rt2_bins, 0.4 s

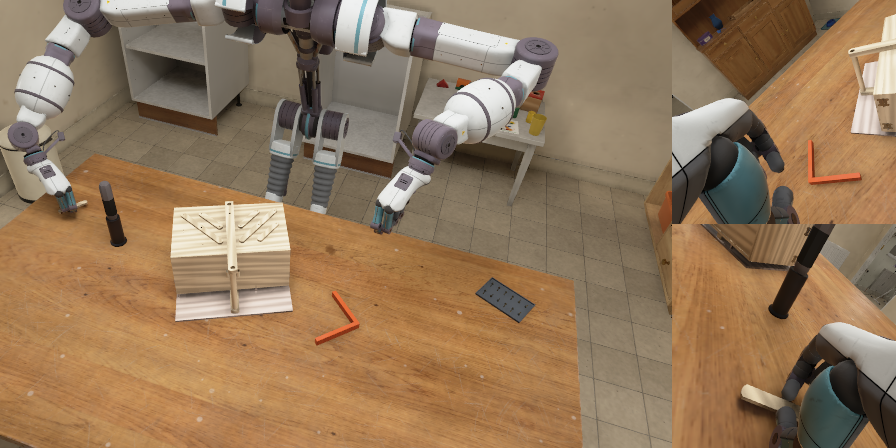R 570 -573 14, -5 9 -99, 55 83 5, 1, tips 24 42 133, 27 72 135, 8 54 85. L 564 432 273, 0 0 -100, -94 34 0, 8, tips 24 -38 133, 26 -79 136, 9 -54 93. Base. Camera 1588 532 1150, -74 -17 -65, -29 95 8

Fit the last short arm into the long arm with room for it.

0 128 128 147 128 128 128 254 128 129 128 128 127 127 128 129 125 128 128 128 128 128 128 238 128 128 128 128 128 128 128 128 128 128 128 128
